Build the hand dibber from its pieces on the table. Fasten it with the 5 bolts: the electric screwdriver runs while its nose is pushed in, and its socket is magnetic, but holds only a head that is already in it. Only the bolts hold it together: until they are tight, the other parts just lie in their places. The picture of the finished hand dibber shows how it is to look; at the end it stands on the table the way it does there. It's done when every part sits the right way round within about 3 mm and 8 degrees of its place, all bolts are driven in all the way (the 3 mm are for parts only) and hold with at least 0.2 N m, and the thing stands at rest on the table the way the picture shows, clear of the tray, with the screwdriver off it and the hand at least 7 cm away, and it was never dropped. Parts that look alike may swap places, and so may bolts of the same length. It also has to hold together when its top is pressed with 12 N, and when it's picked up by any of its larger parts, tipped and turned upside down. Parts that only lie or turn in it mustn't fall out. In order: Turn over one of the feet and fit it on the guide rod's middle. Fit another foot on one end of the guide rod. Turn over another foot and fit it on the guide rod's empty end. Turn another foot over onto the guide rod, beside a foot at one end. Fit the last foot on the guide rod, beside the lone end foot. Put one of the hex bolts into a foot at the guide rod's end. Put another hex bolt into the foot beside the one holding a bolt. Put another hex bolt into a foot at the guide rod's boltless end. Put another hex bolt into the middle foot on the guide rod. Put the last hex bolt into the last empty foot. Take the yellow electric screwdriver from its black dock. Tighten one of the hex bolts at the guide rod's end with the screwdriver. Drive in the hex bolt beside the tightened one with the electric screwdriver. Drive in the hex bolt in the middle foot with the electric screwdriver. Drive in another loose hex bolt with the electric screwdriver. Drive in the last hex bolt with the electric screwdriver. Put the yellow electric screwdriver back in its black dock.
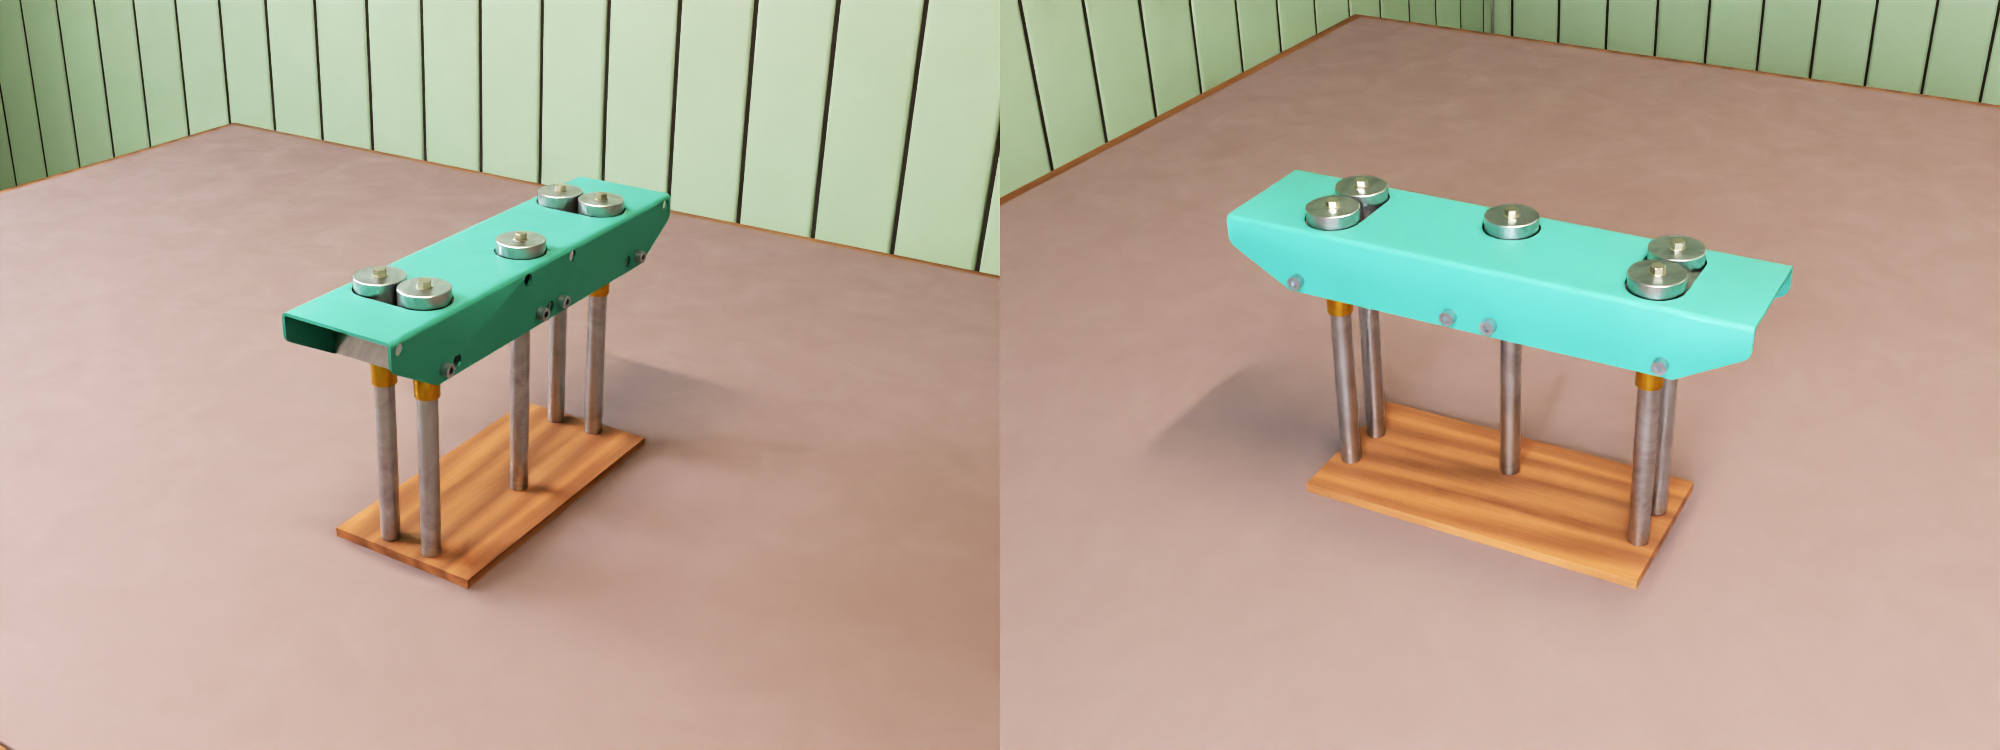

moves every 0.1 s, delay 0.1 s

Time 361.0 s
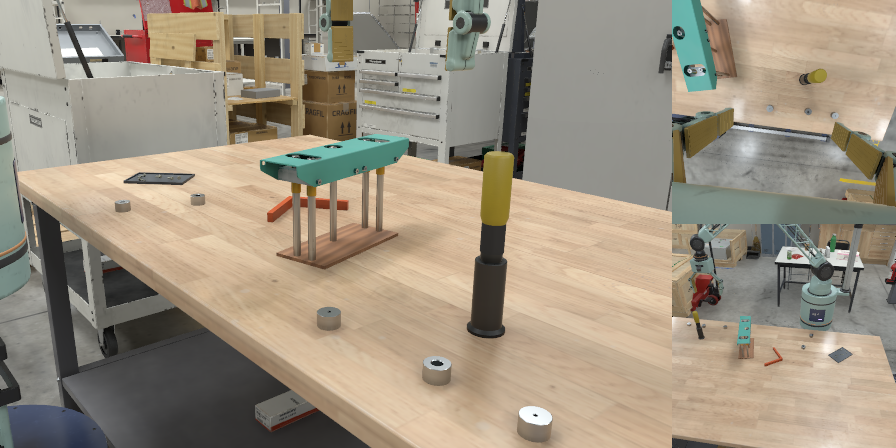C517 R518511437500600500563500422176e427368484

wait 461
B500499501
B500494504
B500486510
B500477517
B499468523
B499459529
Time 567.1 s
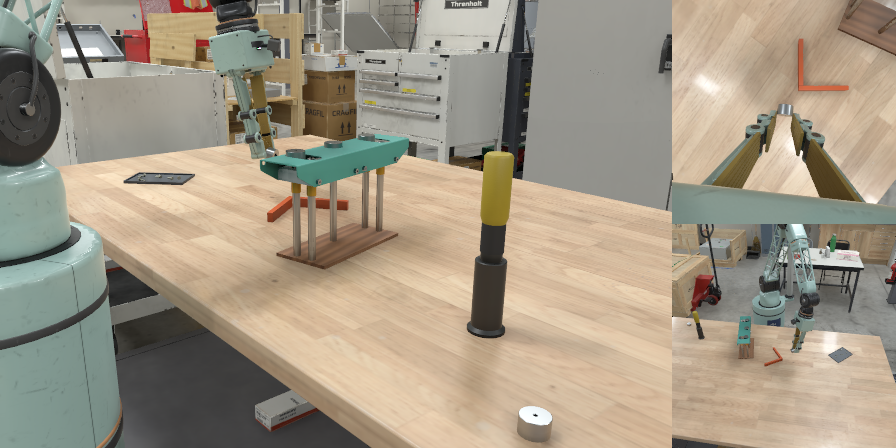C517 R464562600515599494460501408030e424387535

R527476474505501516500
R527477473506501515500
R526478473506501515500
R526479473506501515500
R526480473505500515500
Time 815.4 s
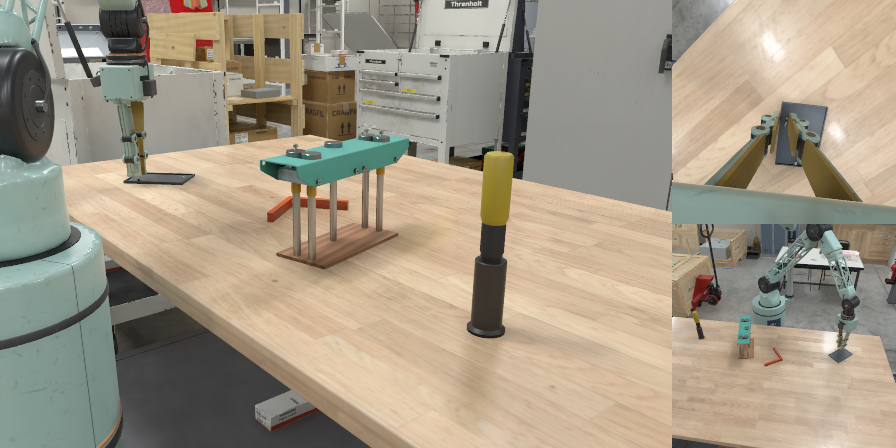C517 R383581636500600501514499599018e387404563

hold
hold
hold
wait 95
R499500501500500500506
R498500502
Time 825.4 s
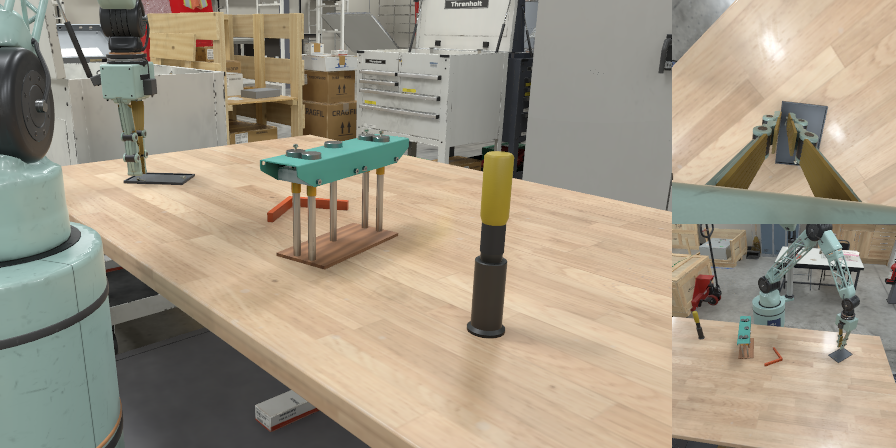C517 R383581636500600500514500599014e387404563

R497501504
R496502504
R497503503
R498503502
R499504502
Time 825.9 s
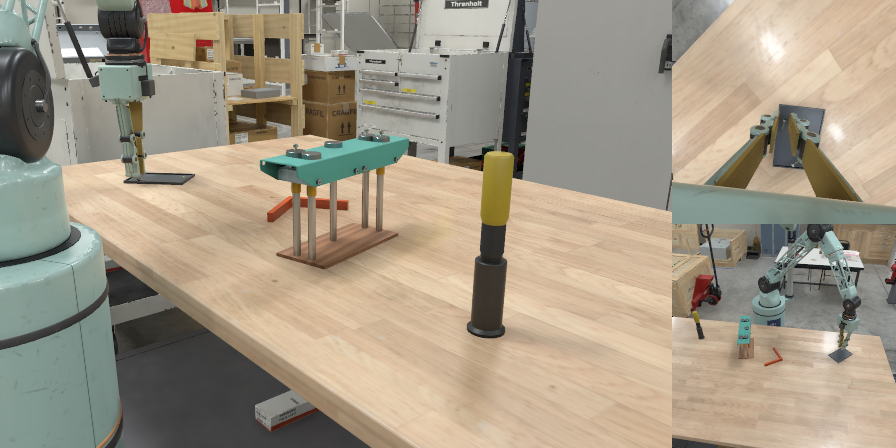C517 R382582637500600500514500599020e386405564

R499505501
R499504500
R500503500
R500502500
R500502500
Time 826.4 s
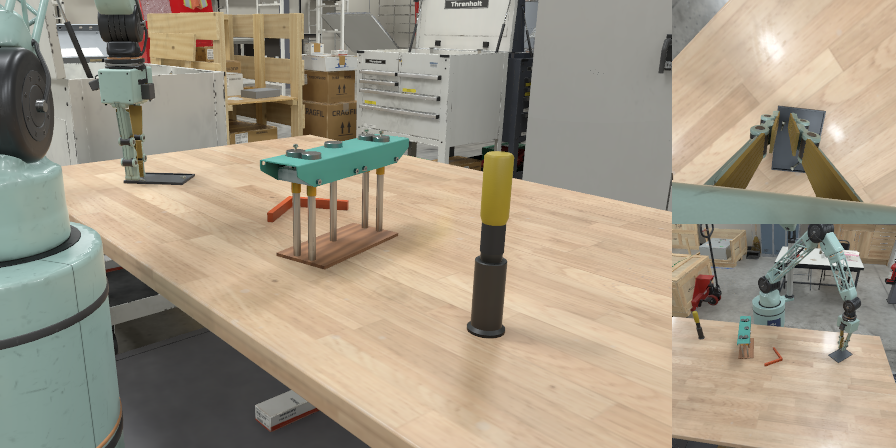C517 R382584638500600500514500599020e385407565

R500501501
hold
R501500502
R501500503
R501500504
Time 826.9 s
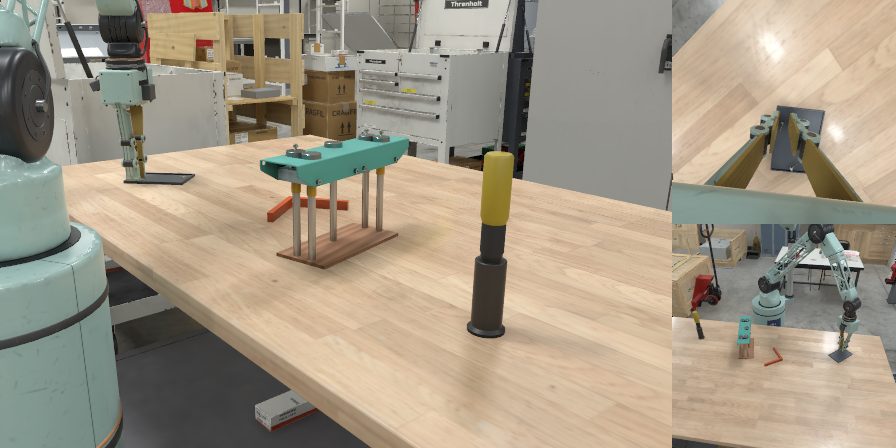C517 R382585639500600500514500599020e386407566

R500500505
R500500505
R500501504
R501501503
R501500503
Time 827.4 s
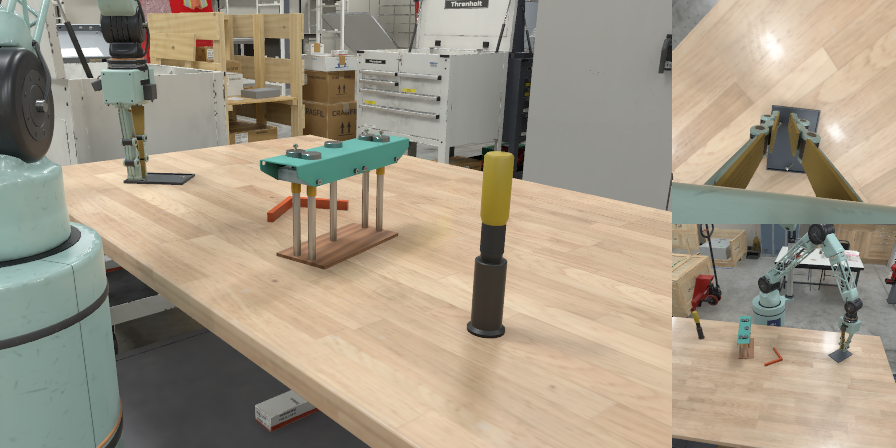C517 R382585641500600500514500599020e386408567

R500500503
hold
R500500501
hold
hold
hold
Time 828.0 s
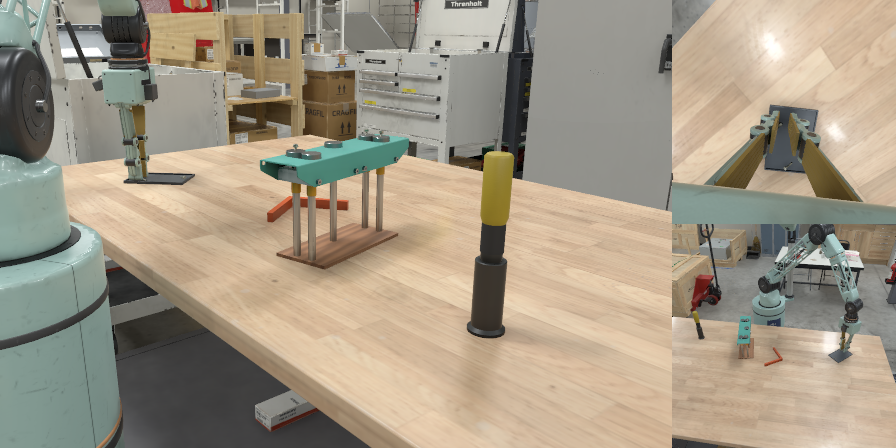C517 R382585642500600500514500599020e386409567

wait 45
R500497500500500500496
R500492500499501499500
R500489499499503495500
R500492498498506490500
R499496498497508486500
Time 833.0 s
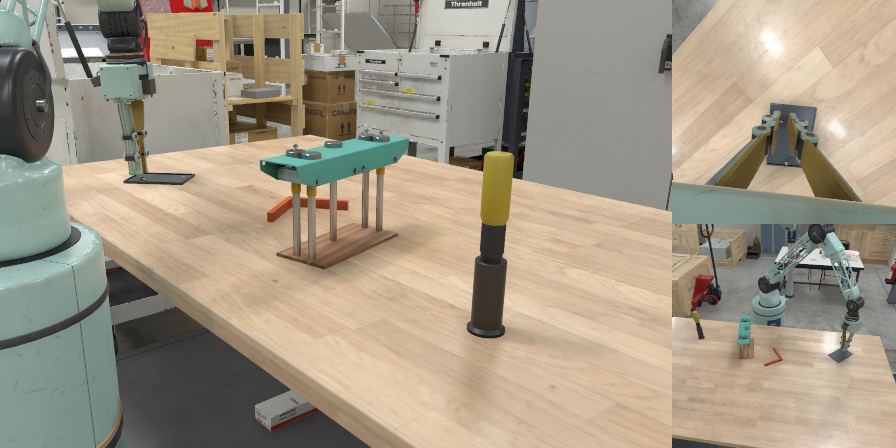C517 R382582641504600499517500599016e385407566

R500498499496509484500
R500498499496509483500
R500498499496509482500
R500498499495510482500
R500499500494510482500
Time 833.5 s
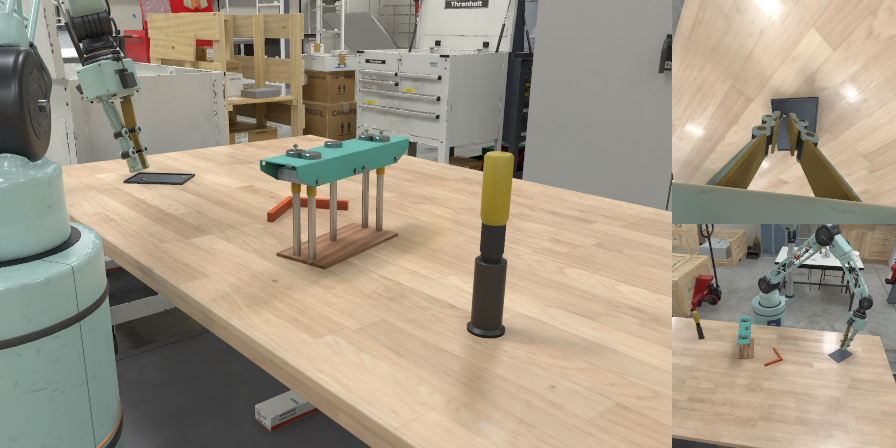C517 R382580641529595490533500594016e373412570

R500500500493510482500
R499500500492509483500
R501501500492509483500
R501501500492510483500
R500502501491509484500
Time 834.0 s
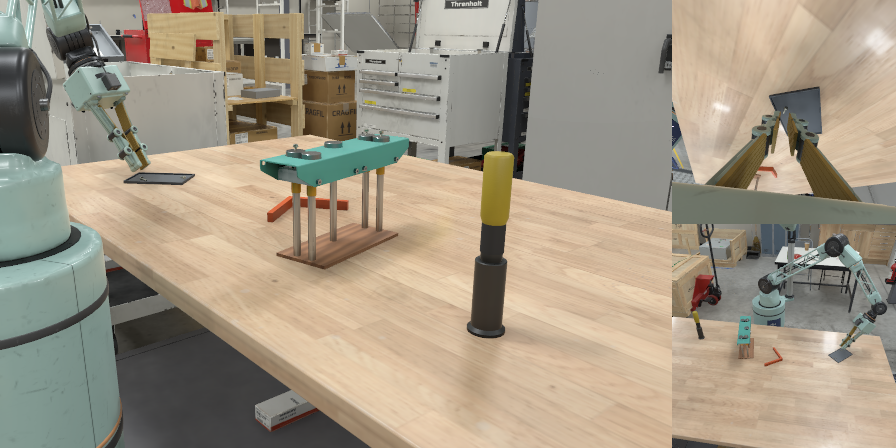C517 R383579641550581471550500587016e361428580

R500502501491509485500
R501503500491508487500
R501503500493506490500
R501503500495504493500
R500502499497502495500
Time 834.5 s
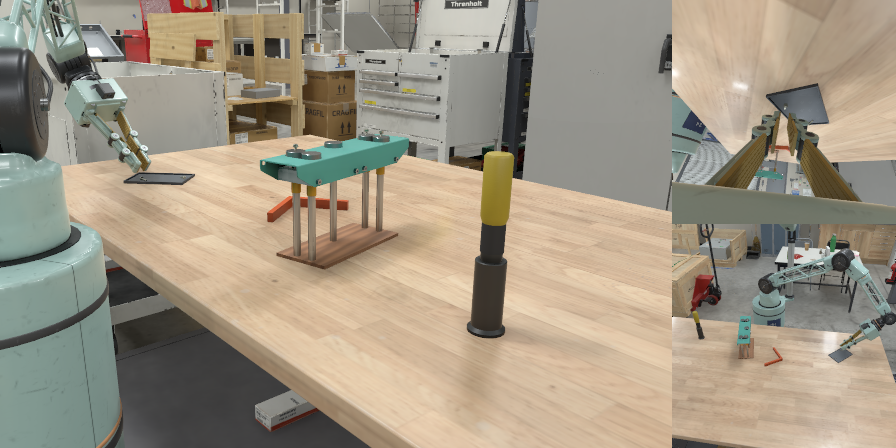C517 R383580641560565453561500579016e356449592

R500503500498501496500
hold
hold
hold
hold
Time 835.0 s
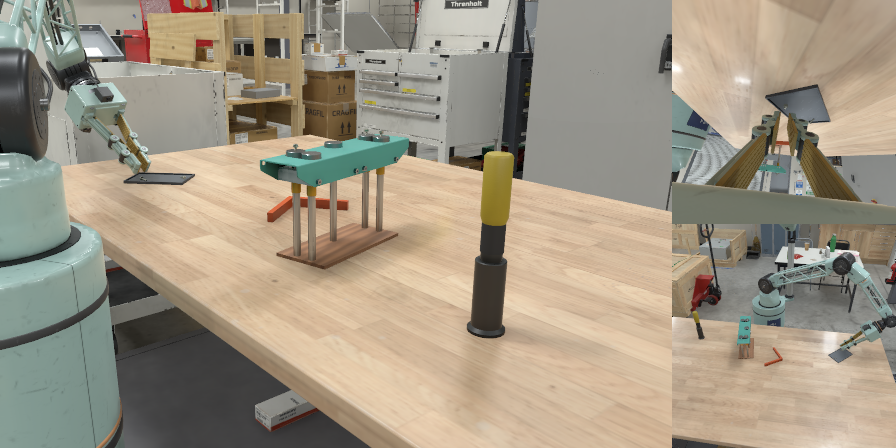C517 R383580641562562451563500578016e354454595

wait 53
R500501500
R500503500500499500500
R500505500
R500506500500499500500
R500506500
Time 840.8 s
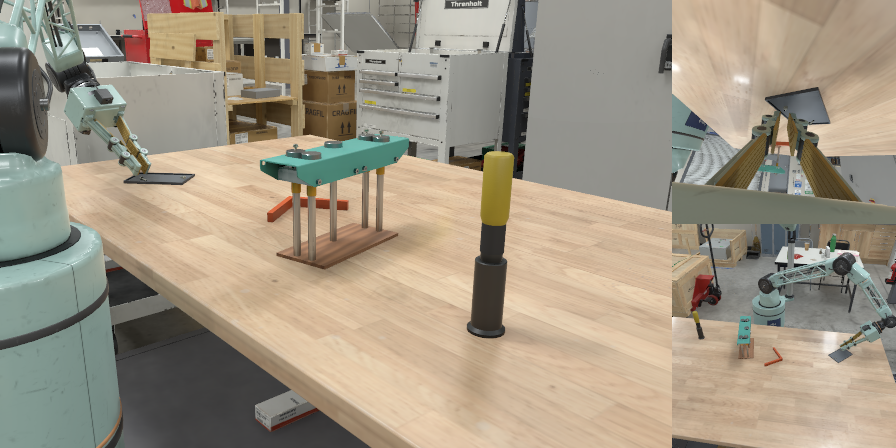C517 R383582641562561451562500578016e354455595

R500505500
R500504500
R500504500
R500503500
R500502500
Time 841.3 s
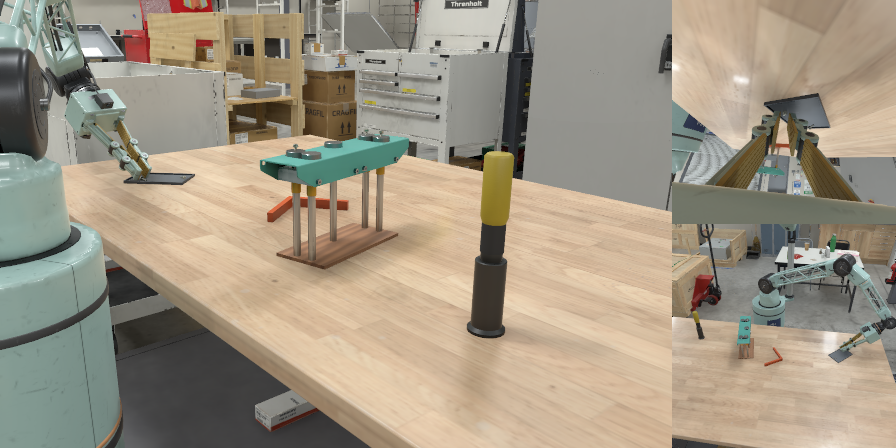C517 R383585641562561451562500579016e353456596

R500501500
R500502500
hold
R500502500
R500503500
R500500500
hold
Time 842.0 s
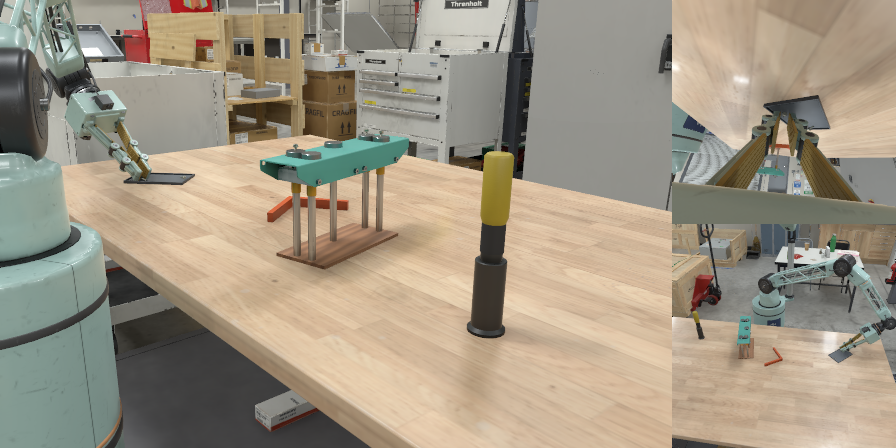C517 R383585641562561451562500579016e353457596

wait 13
R500500500500500500484
hold
hold
hold
hold
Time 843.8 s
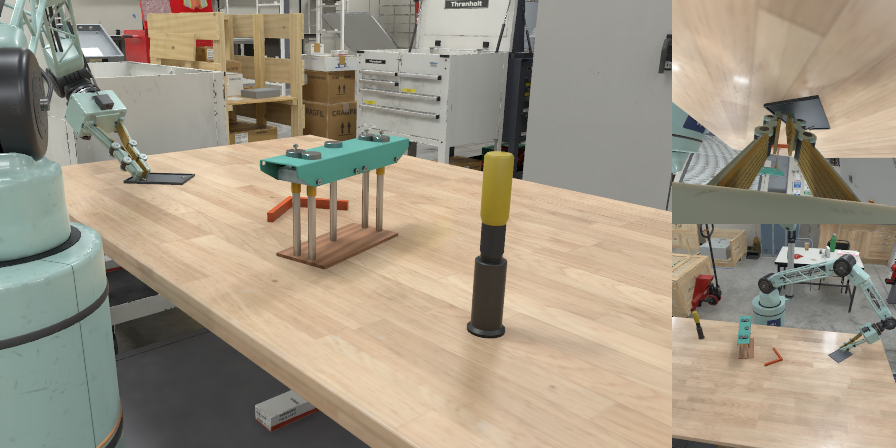C517 R383585641562561451562500579009e353457596

hold
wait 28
R501499500
R502492498500500501500
R505484495501500502500
R514478486503499504500
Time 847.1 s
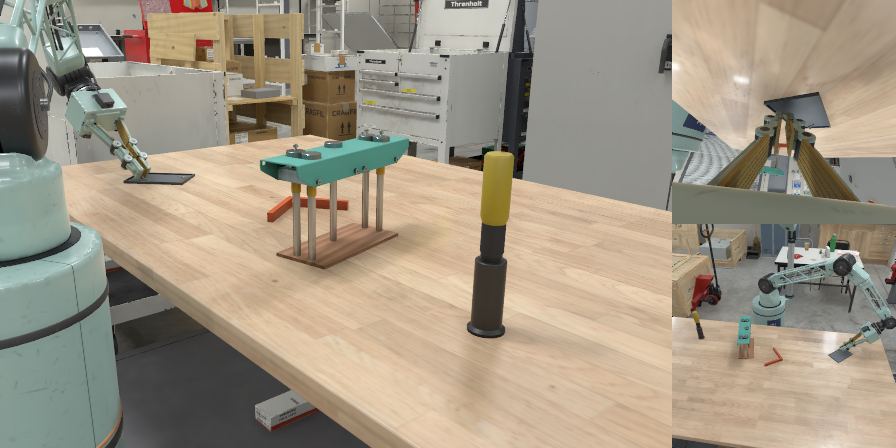C517 R383583641562562452562500579008e354456595

R525478476505498507500
R531478469506498509500
R533479468507499511500
R534479467506499511500
R535478466506499511500
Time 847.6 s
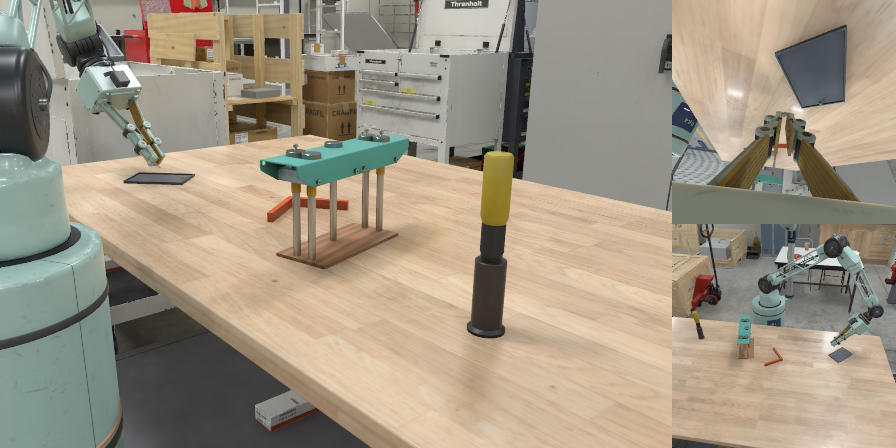C517 R397572627556574461558499581008e365428582

R535479465506499511500
R536479464506498511500
R537480464506498511500
R538480464506499511500
R539481464506499511500
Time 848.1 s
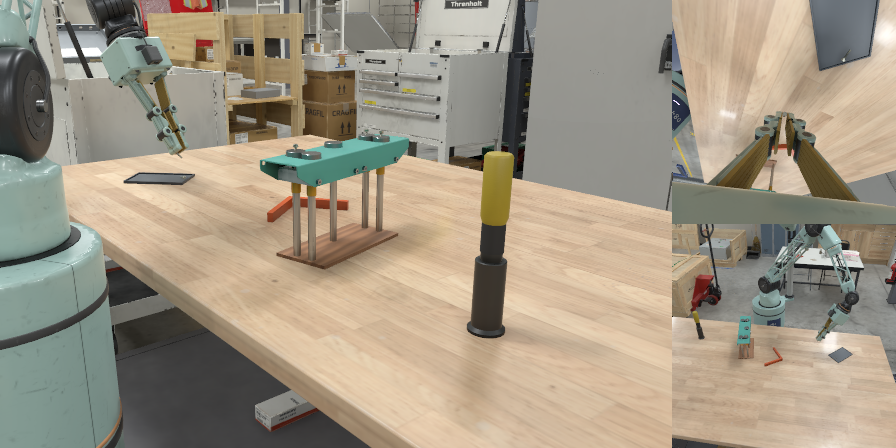C517 R416562608542587474554499584008e384400558

R539481464506498511500
R539481464506498510500
R538482463505498510500
R537483464505498510500
R536485466504498509500
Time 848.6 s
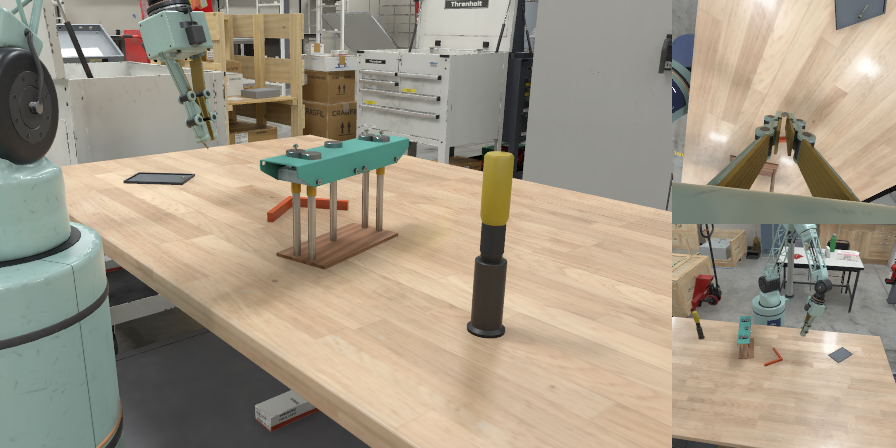C517 R436553588524596487551499586008e403381529

R535486467504498509500
R533488469504498508500
R532488470504498508500
R530489472503498507500
R530490472503498507500
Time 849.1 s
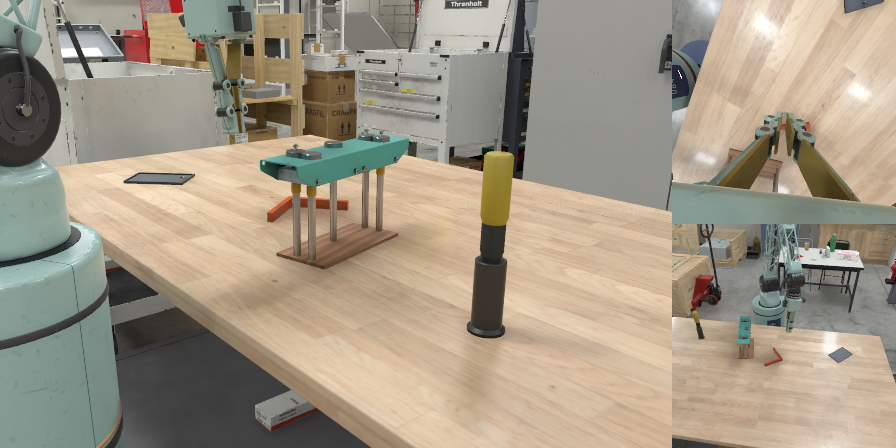C517 R454546571507600497547499588008e415372506

R529490472503498507500
R529490472503498507500
R529490473502498507500
R529491472502498507500
R530492472502498508500
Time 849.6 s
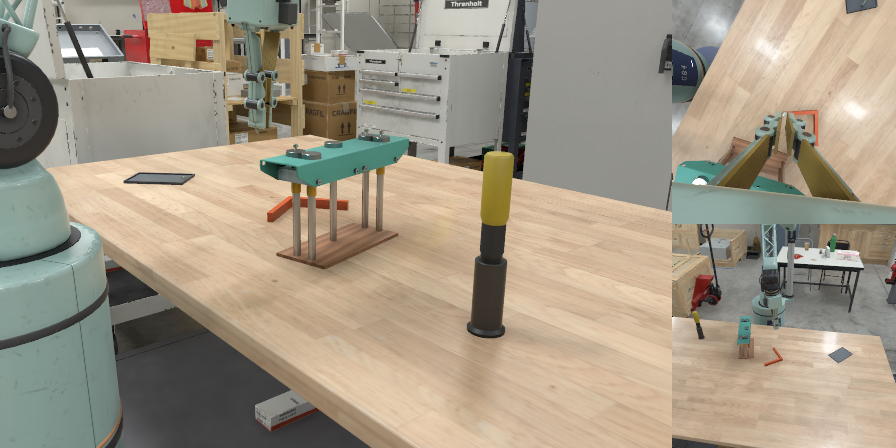C517 R469540556492600506544499590008e423369492

R530492472502498508500
R531493472502498508500
R531494471502498508500
R533494470502498509500
R534495469502498510500
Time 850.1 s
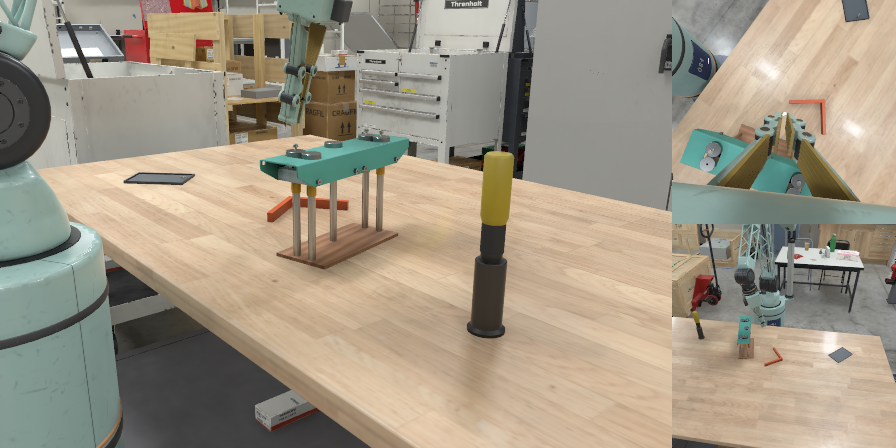C517 R485536541476596513541498591008e435370484

R535496468502497510500
R533497469502497510500
R531500472502497509500
R524503479501498507500
R517504485500498505500
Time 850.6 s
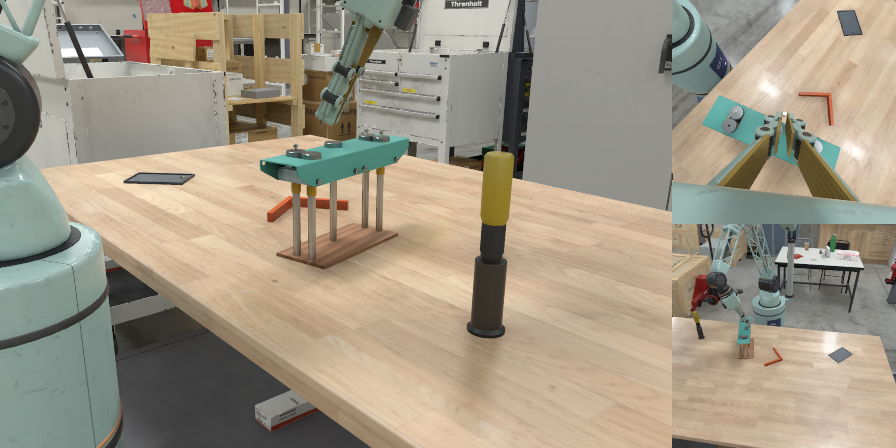C517 R502534525459589518538498593008e455376479

R510505491499499503500
R506505494
R503505497
R501504498500500500500
R501504499
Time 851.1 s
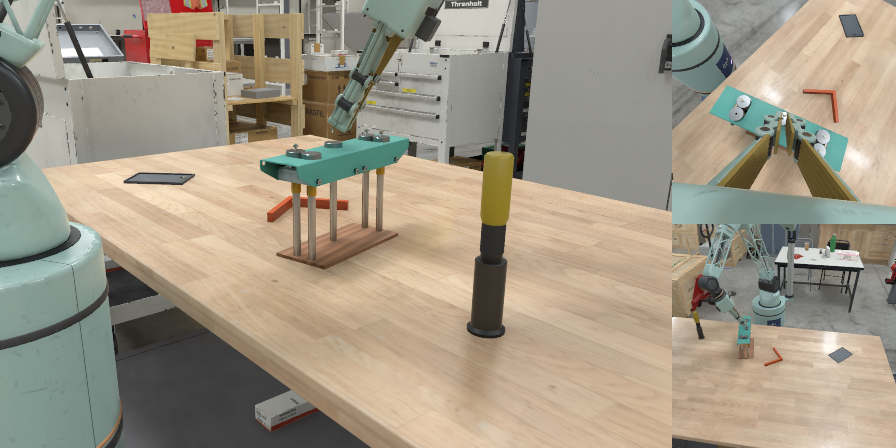C517 R506536521455587518537500593008e464380478

hold
hold
hold
hold
hold
hold
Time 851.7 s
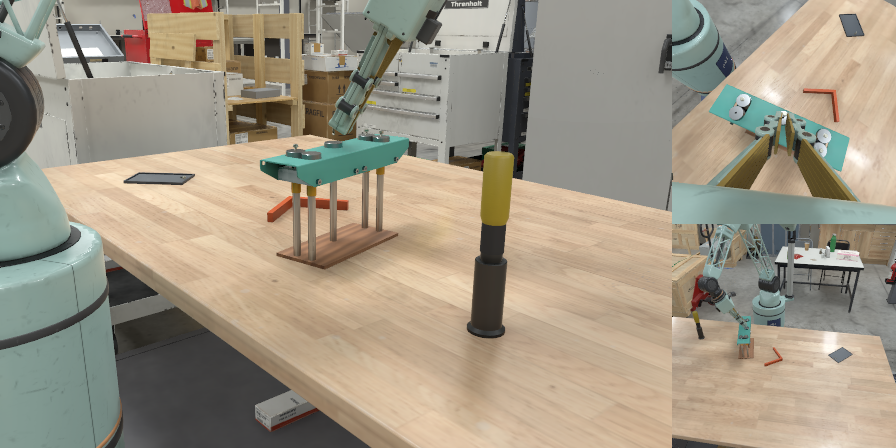C517 R506537520454587518537500593008e465381478

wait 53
R500502500
R500504499
R500506499
R500506499
R500505500
R500503500
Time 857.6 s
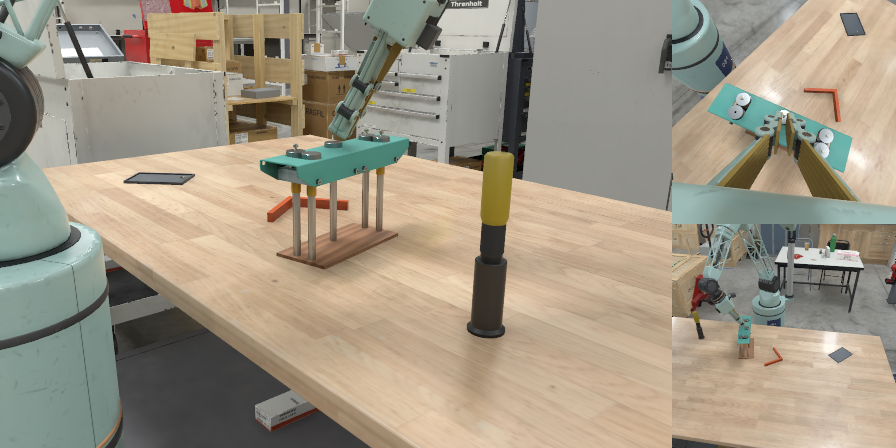C517 R506539520454587518537500593008e466381478

hold
R501501501
hold
R500501501
R499500500
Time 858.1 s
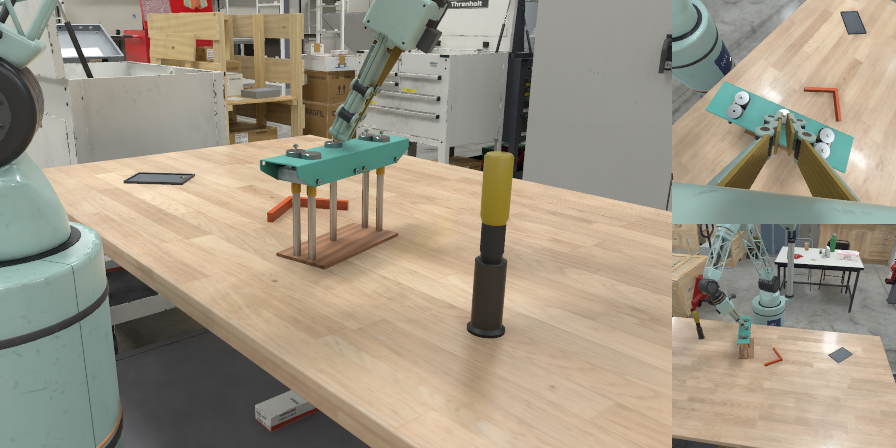C517 R506540520454587518537500593008e467382478

hold
R499500499
hold
R500501499
hold
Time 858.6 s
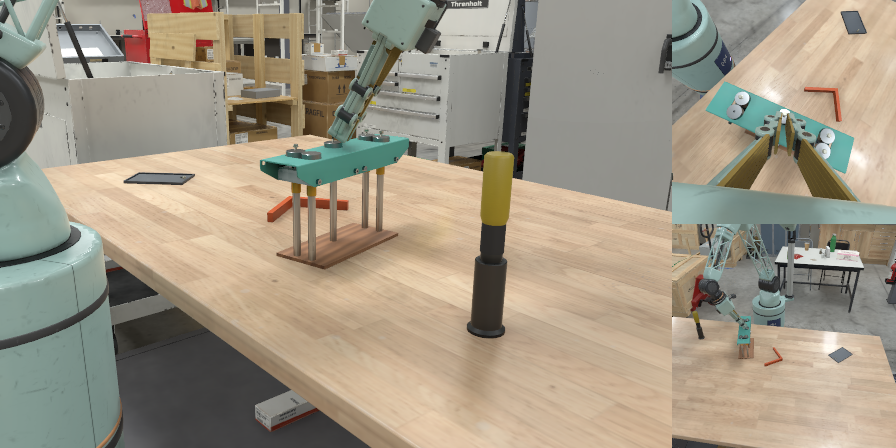C517 R506540520455587518537500593008e467382478

R501500499
R501500500
hold
R500501501
hold
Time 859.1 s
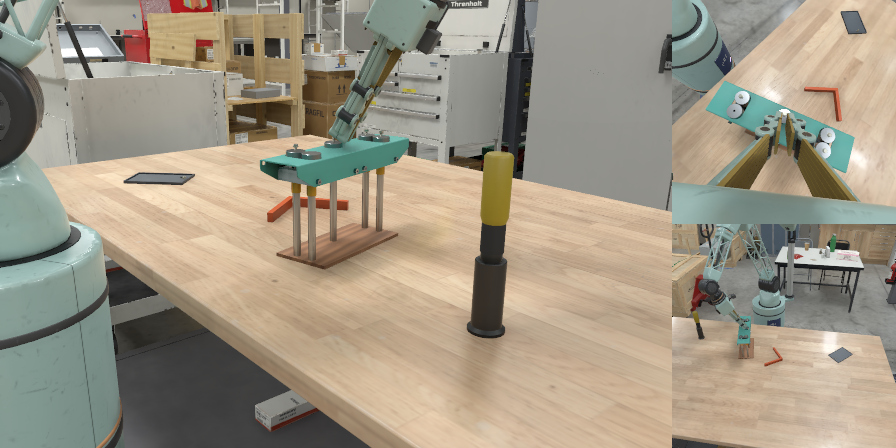C517 R506540520454587518537500593008e467382478

R499501500
R499502500
R500502500
R500502500
R500502500
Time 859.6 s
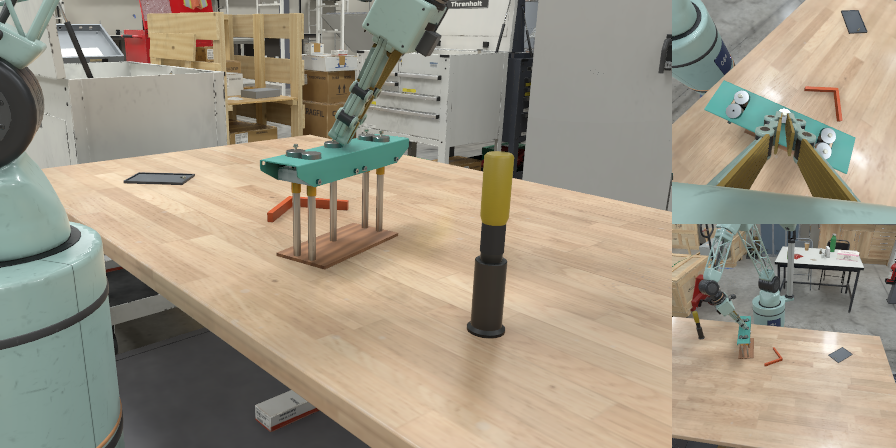C517 R506541520454587518537500593008e467382479

hold
hold
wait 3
R500500500500499500515
R500500500500499500508
R500500500500500500500
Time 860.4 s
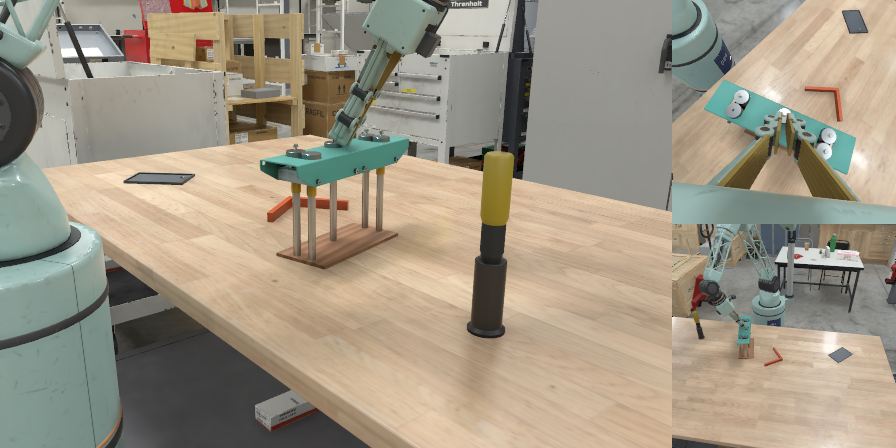C517 R506542520454587518536500593008e468382479

hold
hold
hold
hold
hold
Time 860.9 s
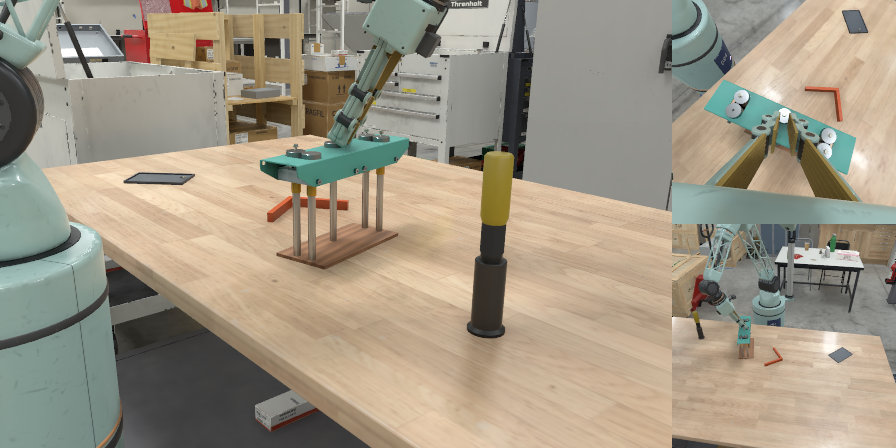C517 R506542520454587518536500593016e468382479

hold
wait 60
R500492500
R499483500500501499500
R494476505500506499500
R488475511500512500500
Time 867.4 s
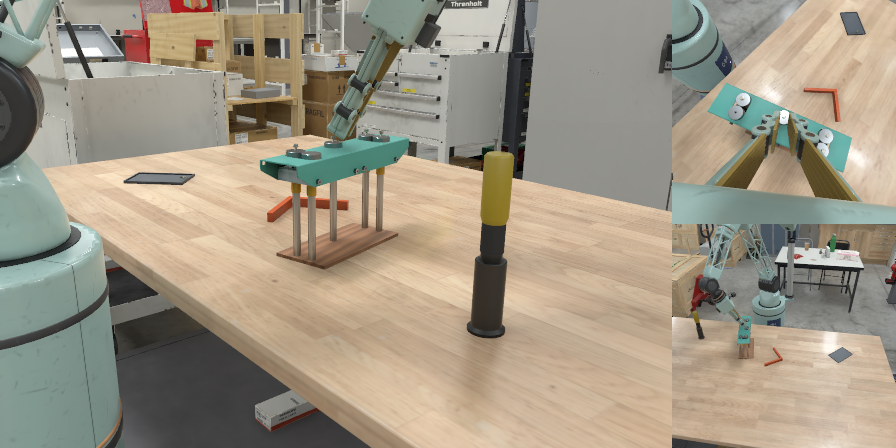C517 R506537520455588519538499593016e465381478

R484482516499516503500
R482491517499517505500
R483499519498518507500
R482501518498518508500
R482503518498517509500
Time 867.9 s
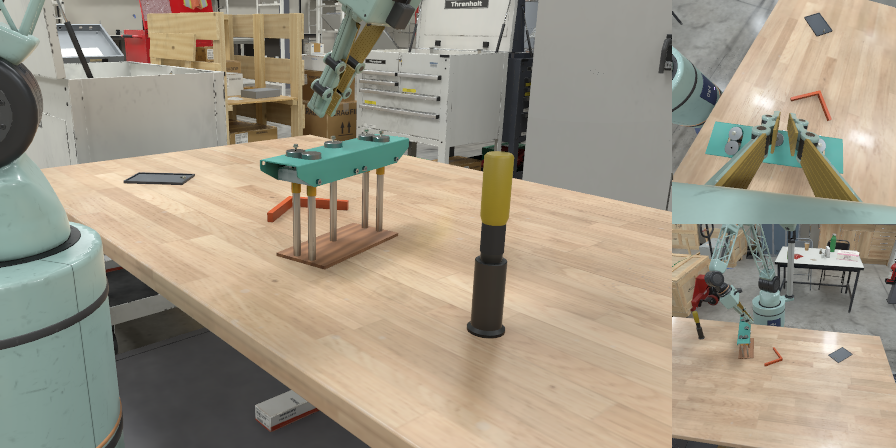C517 R497531529457586528563506577016e455376476

R483504518498517510500
R483505518497517510500
R483506518497517510500
R482506518497516510500
R482507518496516511500
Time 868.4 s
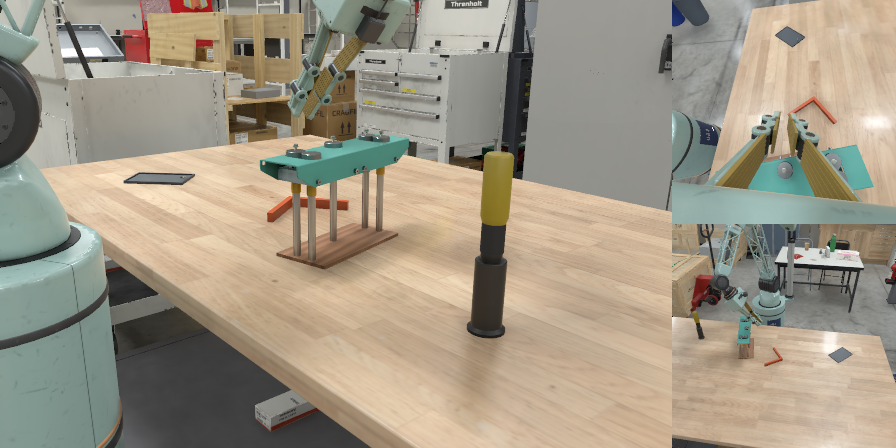C517 R488533539454580537581522554016e455376478

R481507519496516511500
R481507519496516511500
R482507519495515511500
R483507520495515511500
R482508520495515512500
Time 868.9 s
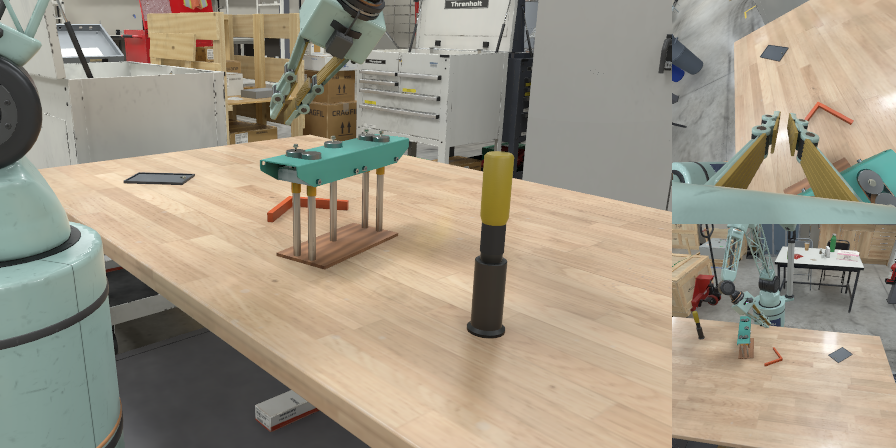C517 R479537549450575543586543527016e457378483

R482508519494515512500
R482509520494514511500
R481508520494514511500
R481508520493514512500
R482509521493514512500
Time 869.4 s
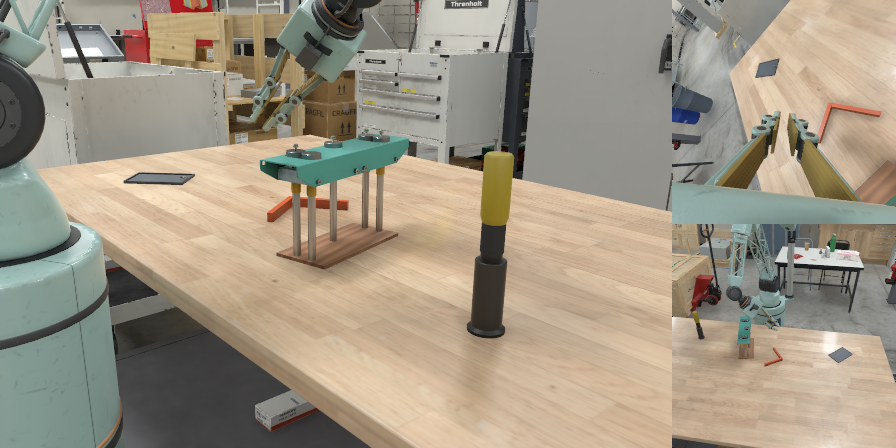C517 R469541560447570548579561498016e460381489

R482509521493514511500
R482508521493514511500
R481508521492514512500
R481509522492513512500
R482509522492513511500
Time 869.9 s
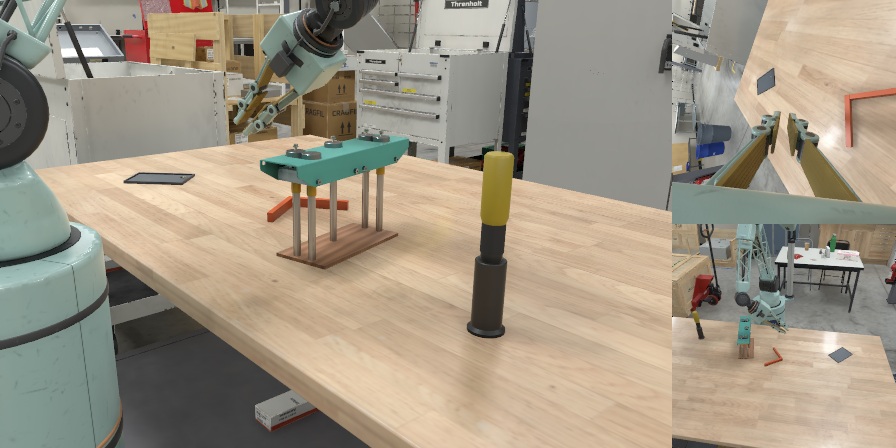C517 R460545571445566551560574470016e462384498

R482509522492513511500
R482510522492513511500
R482511523491513512500
R481510524491513511500
R481510525491513511500
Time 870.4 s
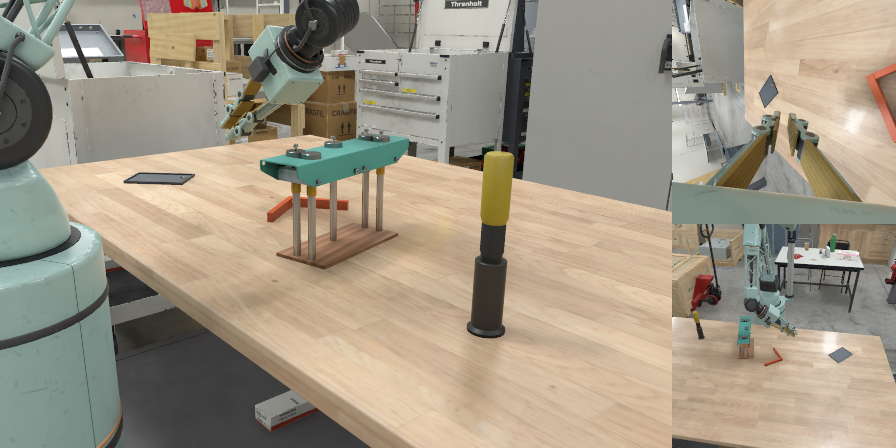C517 R450550583443563553535577446016e462388508

R482510524491513511500
R483511524491513511500
R482511525491513511500
R483511525491514511500
R483511525491514510500
